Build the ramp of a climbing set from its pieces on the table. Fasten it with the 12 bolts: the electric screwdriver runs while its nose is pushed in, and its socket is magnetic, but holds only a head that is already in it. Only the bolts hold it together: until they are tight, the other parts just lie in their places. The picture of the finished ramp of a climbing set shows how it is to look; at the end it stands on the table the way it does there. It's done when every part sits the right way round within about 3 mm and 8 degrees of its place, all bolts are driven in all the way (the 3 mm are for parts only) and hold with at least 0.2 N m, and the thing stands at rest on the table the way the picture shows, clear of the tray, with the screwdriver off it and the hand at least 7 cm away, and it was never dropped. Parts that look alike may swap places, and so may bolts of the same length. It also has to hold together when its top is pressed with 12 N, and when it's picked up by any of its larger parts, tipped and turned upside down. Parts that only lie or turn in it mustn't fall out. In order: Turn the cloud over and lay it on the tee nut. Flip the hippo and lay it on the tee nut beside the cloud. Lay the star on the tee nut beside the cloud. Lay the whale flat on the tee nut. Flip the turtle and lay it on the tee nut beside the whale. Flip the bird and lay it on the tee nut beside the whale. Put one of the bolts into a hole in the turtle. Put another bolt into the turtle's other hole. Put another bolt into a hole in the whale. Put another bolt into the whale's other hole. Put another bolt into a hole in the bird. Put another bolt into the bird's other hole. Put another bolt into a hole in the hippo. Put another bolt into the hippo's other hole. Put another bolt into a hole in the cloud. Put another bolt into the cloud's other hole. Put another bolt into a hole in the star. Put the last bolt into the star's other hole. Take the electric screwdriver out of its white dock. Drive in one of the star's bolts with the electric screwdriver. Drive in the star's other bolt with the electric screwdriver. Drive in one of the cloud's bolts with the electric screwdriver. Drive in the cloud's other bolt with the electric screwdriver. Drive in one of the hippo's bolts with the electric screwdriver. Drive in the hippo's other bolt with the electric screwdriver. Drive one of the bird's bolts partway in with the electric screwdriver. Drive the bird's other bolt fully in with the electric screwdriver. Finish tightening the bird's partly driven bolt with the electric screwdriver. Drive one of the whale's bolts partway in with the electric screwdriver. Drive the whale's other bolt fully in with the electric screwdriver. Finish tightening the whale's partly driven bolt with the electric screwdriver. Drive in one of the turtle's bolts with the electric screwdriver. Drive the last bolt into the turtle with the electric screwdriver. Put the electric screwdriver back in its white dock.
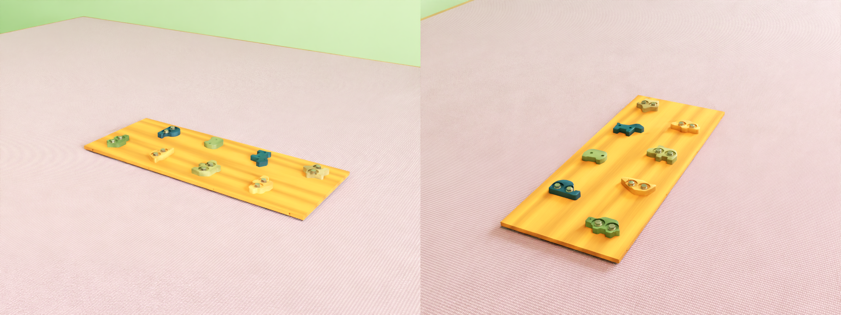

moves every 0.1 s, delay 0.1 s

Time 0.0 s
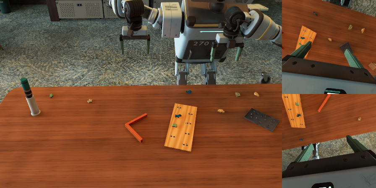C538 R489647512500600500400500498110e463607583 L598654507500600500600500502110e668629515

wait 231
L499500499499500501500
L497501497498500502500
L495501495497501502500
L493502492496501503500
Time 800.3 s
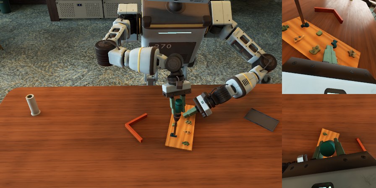C538 R537681443512591461404500472033e458634490 L551720478415550483481501598000e661674528

R502500499
R502500501
R501500501
R499501501
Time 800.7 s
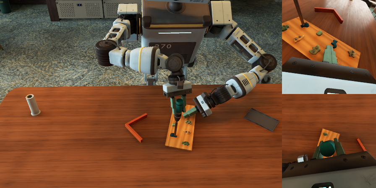C538 R538681443511591460404500472033e459634490 L551720478415550483481501598000e661674528

R498501500500500500500
R498501500
R498501499
R498501498
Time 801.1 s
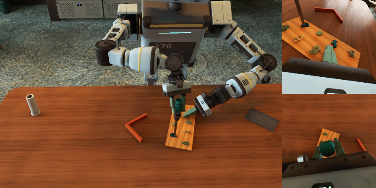C538 R537681443512591460404500472033e458634490 L551720478415550483481501598000e661674528

R499500497
R500500497
R502500497
hold
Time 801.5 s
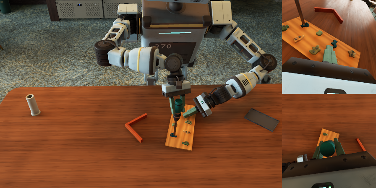C538 R537681442512591460404500472033e458634490 L551720478415550483481501598000e661674528

R502500499
R502501500
R501501500
hold
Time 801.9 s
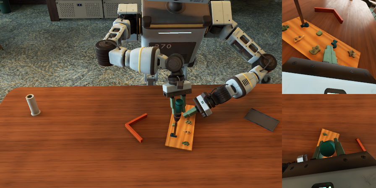C538 R537681442511591460404499472033e459634490 L551720478415550483481501598000e661674528

hold
hold
hold
hold
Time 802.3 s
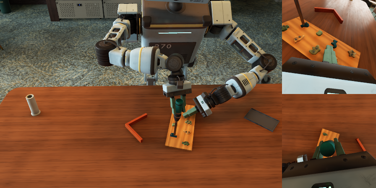C538 R537681443511591460404499472033e459634490 L551720478415550483481501598000e661674528

R500502499
hold
hold
hold
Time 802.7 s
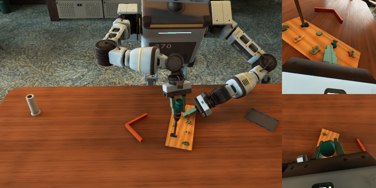C538 R537681443511591460404499472033e458634490 L551720478415550483481501598000e661674528

R501503499
R501504499
hold
R501504499
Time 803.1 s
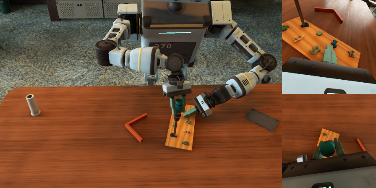C538 R537681443511591460404499472033e458634490 L551720478415550483481501598000e661674528

hold
R501504499
hold
R500505499
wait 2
R501504499
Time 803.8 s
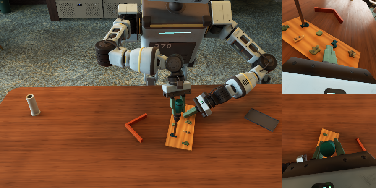C538 R537682443511591460404499472033e458634490 L551720478415550483481501598000e661674528

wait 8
R501505499
hold
R501504499
R501503499
R501501499
R501499498
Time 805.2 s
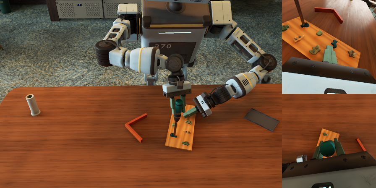C538 R537681443511591459404499472033e458634490 L551720478415550483481501598000e661674528

R500498498
hold
R499498498
R499499498
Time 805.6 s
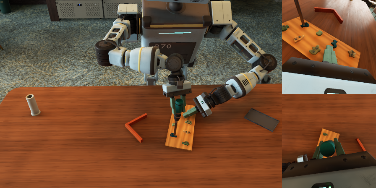C538 R537681443511591460404500472033e458634490 L551720478415550483481501598000e661674528

R499501498
hold
R500502499
hold
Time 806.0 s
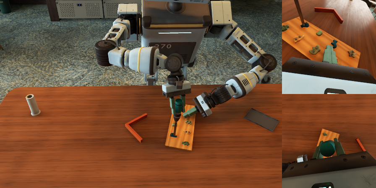C538 R537681442512591460404500472033e458634490 L551720478415550483481501598000e661674528

R501501499
R502500498
R503500498
R503500499
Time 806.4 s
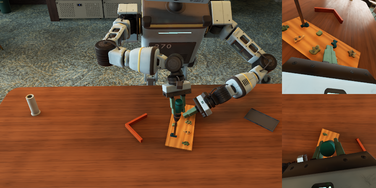C538 R537681442511591460404500472033e458634490 L551720478415550483481501598000e661674528

R502500500
R501501501
R500501502
R498501501
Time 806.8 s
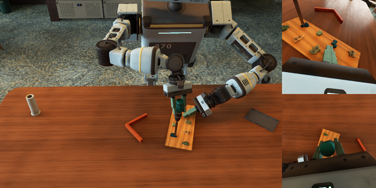C538 R538681442511591460404500472033e459634490 L551720478415550483481501598000e661674528

R498501500
R498501499
R499501498
R499501497
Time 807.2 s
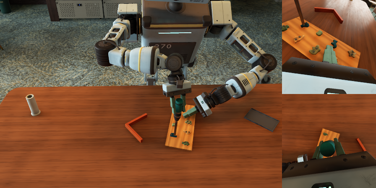C538 R537681443512591459404500472033e458634490 L551720478415550483481501598000e661674528

hold
R501500498
R502500498
R503500498
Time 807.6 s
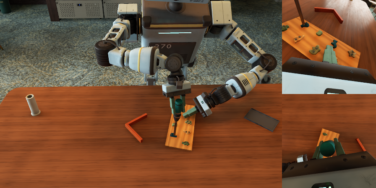C538 R537681443511591460404500472033e458634490 L551720478415550483481501598000e661674528

hold
R501501499
R499502500
hold
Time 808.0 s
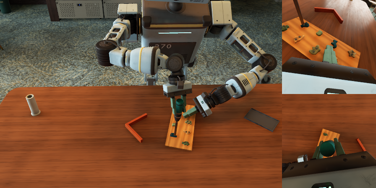C538 R538681442511591460404500472033e459634490 L551720478415550483481501598000e661674528

R499503500
hold
hold
hold
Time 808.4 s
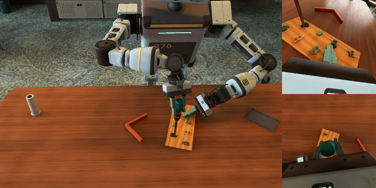C538 R537681443512591460404500472033e458634490 L551720478415550483481501598000e661674528

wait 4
R500503498
R500504498
R500505499
hold
R501504499
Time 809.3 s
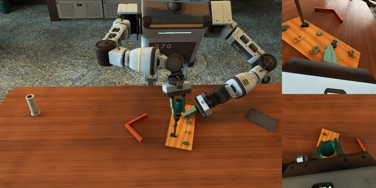C538 R537681443511591460404499472033e458634490 L551720478415550483481501598000e661674528

hold
R501505499
hold
hold
hold
hold
R501505499
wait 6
Re500509500
hold
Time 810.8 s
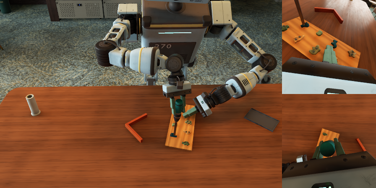C538 R537682443511591460404499472033e458634490 L551720478415550483481501598000e661674528

hold
hold
R501503499
R501501498
R501499498
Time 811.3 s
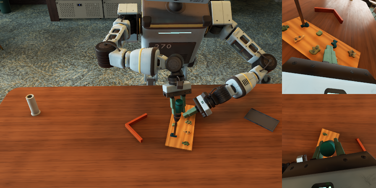C538 R537681443511591460404499472033e459636490 L551720478415550483481501598000e661674528

R501498499
R501498499
hold
hold
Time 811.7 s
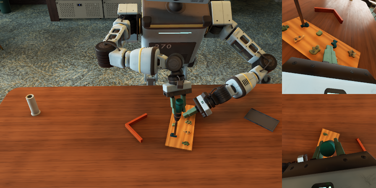C538 R537681443511591460404500472033e459636490 L551720478415550483481501598000e661674528

R500501499
R500502499
R499502499
R500502499
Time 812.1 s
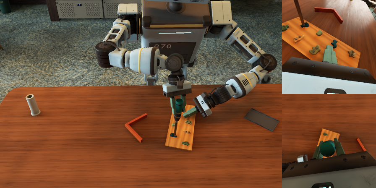C538 R537681443512591460404500472033e458636490 L551720478415550483481501598000e661674528

R500502499
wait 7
R501500499
R501499499
R501498499
hold
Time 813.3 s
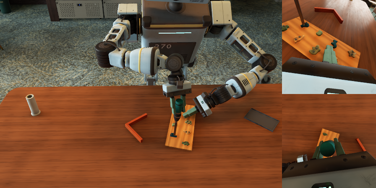C538 R537681443511591460404500472033e458636490 L551720478415550483481501598000e661674528

R500499499
R500501499
hold
R500502499
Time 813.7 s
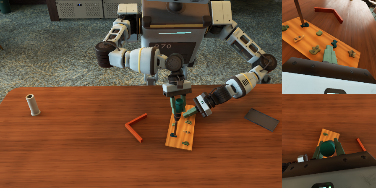C538 R537681443512591460404500472033e458636490 L551720478415550483481501598000e661674528

hold
R500502500
hold
hold
hold
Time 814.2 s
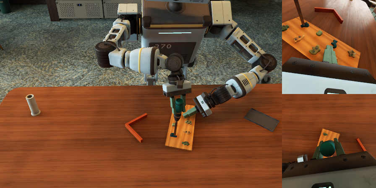C538 R537681443512591460404500472033e458636490 L551720478415550483481501598000e661674528

R501502499
hold
hold
hold
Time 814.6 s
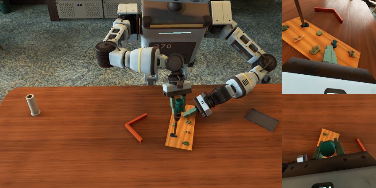C538 R537681443511591459404499472033e459636490 L551720478415550483481501598000e661674528

hold
R501504499
hold
R501504499
R500504499
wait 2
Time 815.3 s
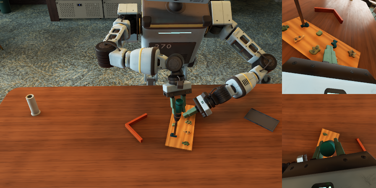C538 R537681443511591459404499472033e459636490 L551720478415550483481501598000e661674528

R501505499
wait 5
R501505499
hold
hold
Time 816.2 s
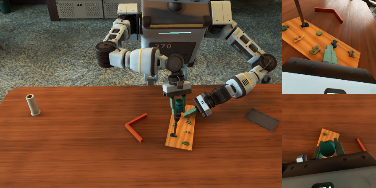C538 R537682443511591459404499472033e459636490 L551720478415550483481501598000e661674528

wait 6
R501503499
R500502499
R500500499
R500498499
R500498499
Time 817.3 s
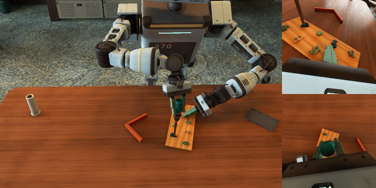C538 R537681443511591459404499472033e458636490 L551720478415550483481501598000e661674528

R499497499
R499498499
R499500498
hold
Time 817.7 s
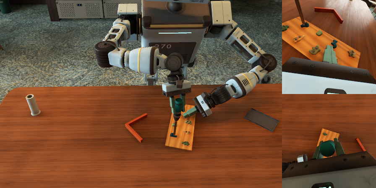C538 R537680443512591460404500472033e458636490 L551720478415550483481501598000e661674528

R500502499
hold
R500501499
R500501498
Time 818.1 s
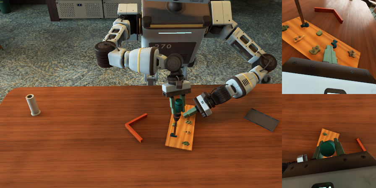C538 R537681443512591460404500472033e458636490 L551720478415550483481501598000e661674528

R501500498
R502500498
R503500499
R502500500
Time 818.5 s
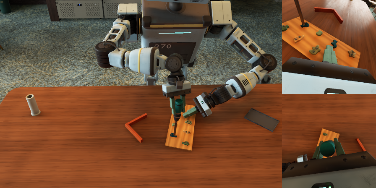C538 R537681442511591460404500472033e458636490 L551720478415550483481501598000e661674528

R501500501
R500500501
R499500501
R498501500
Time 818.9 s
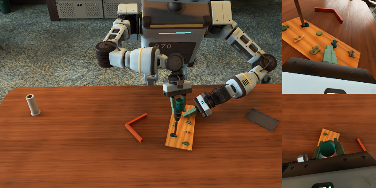C538 R538681443511591460404500472033e458636490 L551720478415550483481501598000e661674528

R498501499
R499501498
hold
R501500498
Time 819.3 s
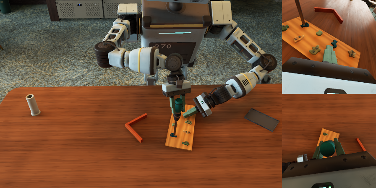C538 R537681443512591460404500472033e458636490 L551720478415550483481501598000e661674528

R502500498
R502500498
hold
R501501499
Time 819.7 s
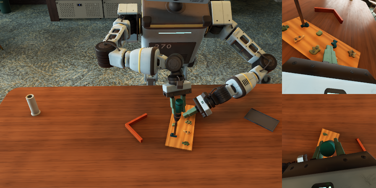C538 R537681443511591460404500472033e459636490 L551720478415550483481501598000e661674528

R500501500
hold
hold
hold
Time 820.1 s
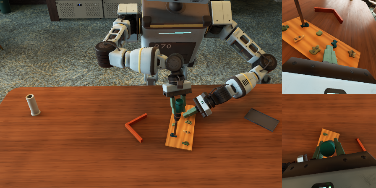C538 R537681443511591460404500472033e458636490 L551720478415550483481501598000e661674528

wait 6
R500502499
R500504499
hold
R500504499
R501504499
R501505499
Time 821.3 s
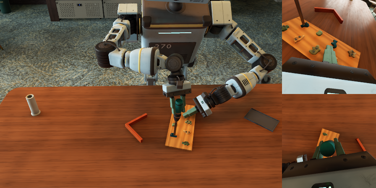C538 R537681443511591460404500472033e458636490 L551720478415550483481501598000e661674528

hold
hold
hold
R500505499
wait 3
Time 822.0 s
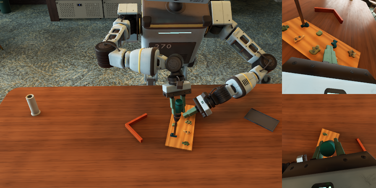C538 R537682443511591459404500472033e458636490 L551720478415550483481501598000e661674528

R501505499
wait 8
R501503499
R501501499
R500499499
R500498498
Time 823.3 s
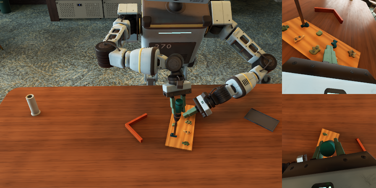C538 R537681443511591459404499472033e458636490 L551720478415550483481501598000e661674528

R501498498
R501497499
hold
R500501499
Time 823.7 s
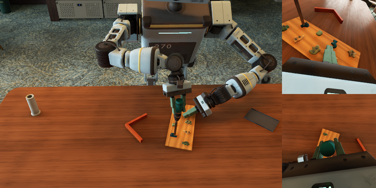C538 R537680443512591460404500472033e458636490 L551720478415550483481501598000e661674528

R500502499
R500502499
R500502499
hold
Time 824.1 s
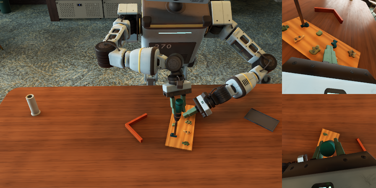C538 R537681443512591460404500472033e458636490 L551720478415550483481501598000e661674528

hold
hold
hold
hold
